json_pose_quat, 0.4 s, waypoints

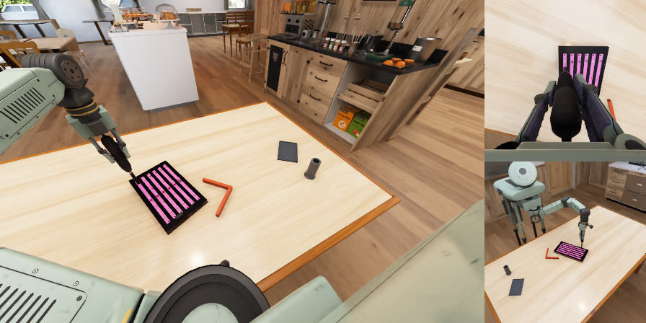R 760 161 193, -2 -1 -100, 36 -93 0, 31. Base. Head -26 45. Camera 229 -36 551, 63 -31 -71, -44 -90 0
{"arm": {"position": [0.760, 0.161, 0.193], "rotation": [0.002, 0.983, 0.184, -0.008], "gripper": 0.031}, "base": [0.000, 0.000, 0.000], "head": [-0.456, 0.787]}

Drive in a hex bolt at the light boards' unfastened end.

{"arm": {"position": [0.764, 0.161, 0.187], "rotation": [0.000, 0.983, 0.184, -0.005], "gripper": 0.001}}
